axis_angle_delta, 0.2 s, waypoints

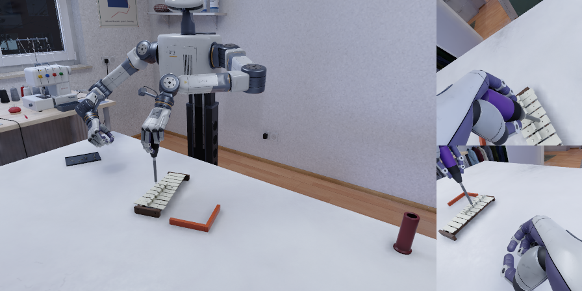R 505 -151 112, -20 72 -67, 96 26 0, 0, tips 18 37 106, 19 57 108, 6 43 73, -10 41 66, -21 39 59. L 652 147 198, -2 -1 -100, -100 1 2, 27, tips 15 -23 124, 24 -65 125, 6 -65 125, -10 -44 56, -22 -42 51. Base. Camera 1510 714 617, -87 -33 -38, -36 93 1

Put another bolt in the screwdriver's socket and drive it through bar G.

right position: -0.1 -2.6 -0.5; rotation: -0.86 -0.19 -0.47 9.4; thumb: 0.0 -0.1 0.0; index: 0.0 0.0 0.0; middle: 0.0 0.0 0.1; ring: 0.0 0.0 -0.1; little: 0.0 0.0 0.0
left position: 0.1 0.2 -0.4; rotation: 0.51 -0.31 0.81 0.7; gripper: 1.2; thumb: 0.3 -3.5 -1.4; index: -0.2 1.5 -0.5; middle: -0.1 1.5 -0.7; ring: 0.0 0.0 0.0; little: 0.0 0.0 0.1
base: 0.0 0.0 0.0
